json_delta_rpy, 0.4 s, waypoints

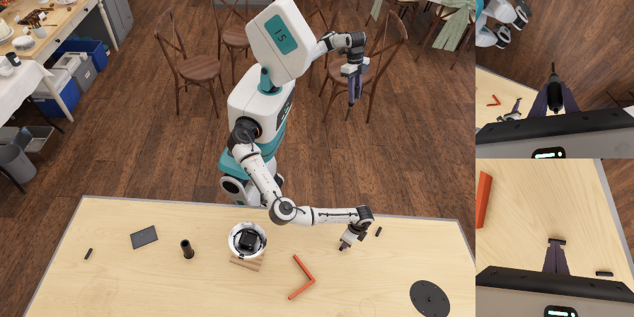R 557 -285 796, 0 0 -100, 29 96 0, 0. L 394 251 1146, 27 -16 -95, 50 87 0, 30. Base. Camera 394 -933 2026, -29 56 -77, 90 43 -3

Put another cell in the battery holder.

{"right": {"position": {"x": 12.0, "y": -12.7, "z": 1.7}, "rotation": {"roll": 0.1, "pitch": 0.1, "yaw": 0.1}, "grip": 0.48}, "left": {"position": {"x": -0.1, "y": -0.3, "z": 1.0}, "grip": 0.00}, "base": {"forward": 0.0, "left": -0.1, "turn_left": 0.0}}
